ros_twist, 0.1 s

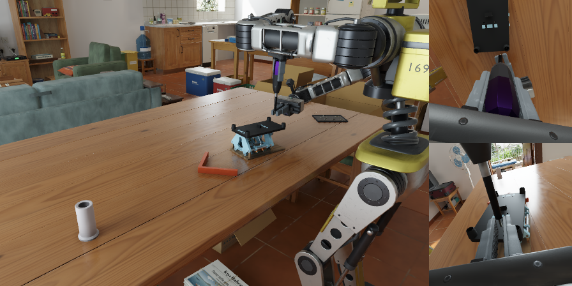R 422 -62 127, -2 99 -13, 100 2 0, 10. L 421 -53 268, 1 1 -100, 86 -51 0, 32. Base. Camera -271 1029 520, 63 -67 -38, -73 -69 1

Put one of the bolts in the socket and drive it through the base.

right_twist: {linear: {x: -0.001, y: -0.045, z: 0.010}, angular: {x: 0.00, y: 0.00, z: 0.00}}
right_gripper: {position: 0.010}
left_twist: {linear: {x: -0.003, y: 0.011, z: -0.001}, angular: {x: 0.00, y: 0.00, z: 0.00}}
left_gripper: {position: 0.022}
cmd_vel: {linear: {x: 0.000, y: 0.000}, angular: {z: 0.00}}
